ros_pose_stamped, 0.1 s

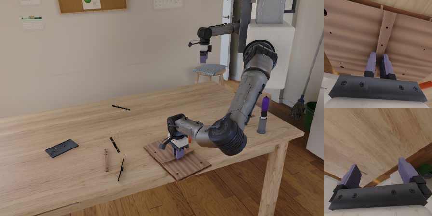R 329 -400 309, 0 0 -100, 0 -100 0, 94. L 367 319 35, -2 -1 -100, 73 -69 0, 15. Base. Camera 160 1301 763, 25 -87 -43, -97 -25 -4
right_pose: {position: {x: 0.3288, y: -0.4000, z: 0.3094}, orientation: {x: -1.000, y: -0.001, z: 0.001, w: 0.001}}
right_gripper: {position: 0.0940}
left_pose: {position: {x: 0.3672, y: 0.3191, z: 0.0346}, orientation: {x: 0.919, y: 0.395, z: -0.010, w: 0.003}}
left_gripper: {position: 0.0152}
base: {forward: 0.0000, left: 0.0000, turn_left: 0.000}

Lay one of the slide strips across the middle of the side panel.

right_pose: {position: {x: 0.3286, y: -0.3999, z: 0.3093}, orientation: {x: -1.000, y: -0.001, z: 0.000, w: 0.002}}
left_pose: {position: {x: 0.3675, y: 0.3196, z: 0.0423}, orientation: {x: 0.918, y: 0.396, z: -0.012, w: 0.002}}
left_gripper: {position: 0.0005}
base: {forward: 0.0001, left: -0.0002, turn_left: 0.000}
